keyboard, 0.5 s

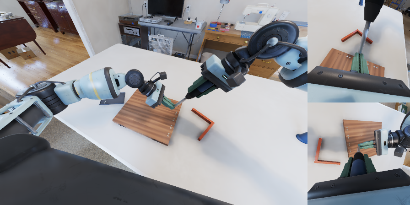R 155 267 276, -48 87 12, -84 -49 21, 32. L 84 376 293, 77 61 -19, -24 0 -97, 2. Base. Head 14 50. Camera 1253, 0 77 64, 100 0 0

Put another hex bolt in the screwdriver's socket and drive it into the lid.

R> f2 s2 x32 L> x2
